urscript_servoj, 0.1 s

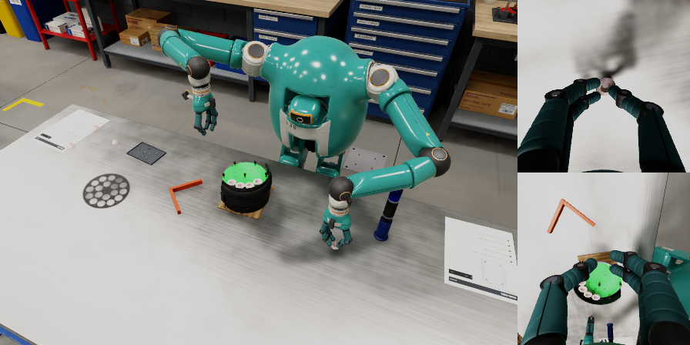R joints 79 96 -49 131 106 -91 -121, 342 -299 252, 0 1 -100, -100 4 0, 17, tips 0 -18 145, 12 16 146, -12 17 146. L joints 65 57 -57 101 -111 89 130, 474 236 39, 2 7 -100, 26 96 7, 10, tips 0 15 146, 12 -13 146, -12 -11 148. Torso joints 456. Base. Camera 1240 311 1007, -68 -31 -67, -41 91 -1
servoj([1.3705, 1.6762, -0.8476, 2.2921, 1.8577, -1.5897, -2.1038]) # right
rq_move(220) # right
set_thumb([0.000, -0.018, 0.145]) # right
set_index([0.012, 0.016, 0.146]) # right
set_middle([-0.012, 0.017, 0.146]) # right
servoj([1.1402, 0.9982, -0.9992, 1.7638, -1.9375, 1.5484, 2.2701]) # left
rq_move(234) # left
set_thumb([0.000, 0.015, 0.146]) # left
set_index([0.012, -0.013, 0.146]) # left
set_middle([-0.012, -0.011, 0.148]) # left
set_torso([0.456])
set_base([0.000, 0.000, 0.0000])

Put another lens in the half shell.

servoj([1.1424, 1.0001, -0.9972, 1.7664, -1.9342, 1.5517, 2.2708]) # left
rq_move(255) # left
set_thumb([0.000, 0.010, 0.144]) # left
set_index([0.012, -0.011, 0.146]) # left
set_middle([-0.012, -0.006, 0.146]) # left
